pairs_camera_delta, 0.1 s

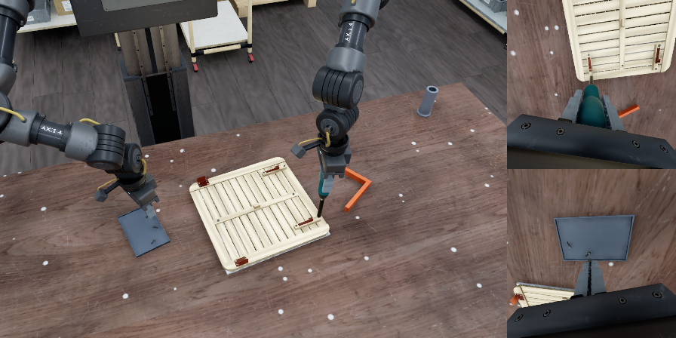R -277 115 1168, 13 67 73, -67 -48 57, 3. L 179 31 1092, -1 67 74, -6 -74 67, 34. Base. Camera 1007, 1 -67 -74

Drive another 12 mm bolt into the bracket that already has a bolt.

R: position x=+20 y=-8 z=-20 rotation rx=-5.4 ry=-3.8 rz=-16.1 grip=+1 | L: position x=+0 y=+3 z=+3 rotation rx=+0.1 ry=-0.1 rz=+0.2 grip=-34 | base forward=+0 left=+0 turn_left=+0.0
